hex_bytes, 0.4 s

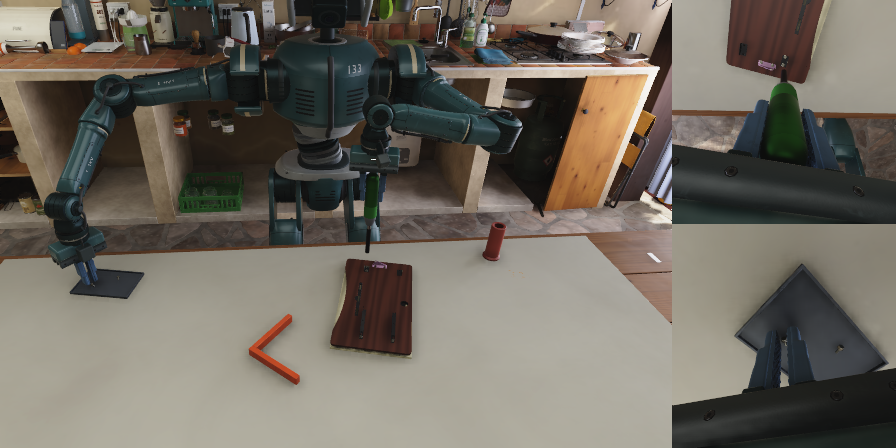R -605 759 880, 0 100 -1, 61 0 79, 9. L 99 548 956, 0 100 0, -99 0 11, 32. Base. Camera 1543, 1 55 83, 100 -2 0

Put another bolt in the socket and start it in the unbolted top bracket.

73080E7A280567C7FFEA7800800800800800800FFA800800800
